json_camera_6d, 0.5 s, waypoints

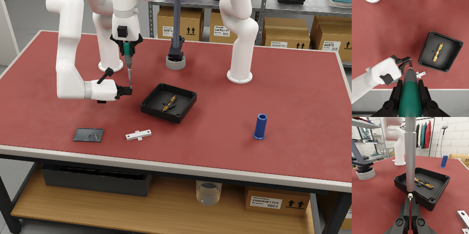R -213 -112 1677, 93 -1 36, 28 62 -73, 3. L -191 -268 1553, 0 76 64, 99 10 -11, 30. Camera 1869, 0 -76 -64
{"right": {"position": [-0.213, -0.112, 1.677], "rotation": [0.216, -0.785, -0.581, 0.285, 0.620, -0.732], "gripper": 0.003}, "left": {"position": [-0.191, -0.268, 1.553], "rotation": [0.148, -0.637, 0.756, 0.989, 0.095, -0.113], "gripper": 0.030}}

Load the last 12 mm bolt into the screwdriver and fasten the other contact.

{"right": {"position": [-0.213, -0.112, 1.677], "rotation": [0.216, -0.785, -0.581, 0.285, 0.620, -0.732], "gripper": 0.000}, "left": {"position": [-0.191, -0.258, 1.562], "rotation": [0.146, -0.636, 0.758, 0.989, 0.091, -0.115], "gripper": 0.000}}
